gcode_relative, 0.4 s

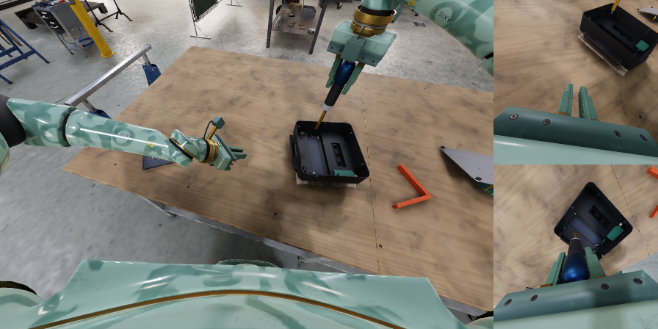R 585 -221 271, 0 0 -100, -61 -79 0, 35. L 487 37 81, 42 -64 -64, -82 -57 4, 13. Base. Head 3 58. Camera 164 3 529, 53 2 -85, 5 -100 0

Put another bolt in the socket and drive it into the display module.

T1 G91 G1 X25.4 Y-25.0 Z-33.3 A0.0 B0.0 C0.0 S25.3
T2 G91 G1 X-0.7 Y79.6 Z0.0 A13.3 B10.0 C2.1 S8.6
